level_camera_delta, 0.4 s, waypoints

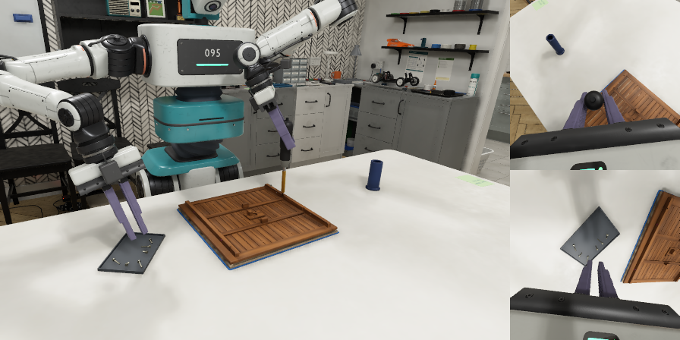R -235 381 637, 33 95 -2, 79 -26 55, 14. L 106 264 937, 49 87 -4, -7 0 -100, 34. Base. Camera 457, 1 35 94, 100 -3 0

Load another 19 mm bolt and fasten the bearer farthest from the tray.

R469524480478475519501 L499500499500500500466
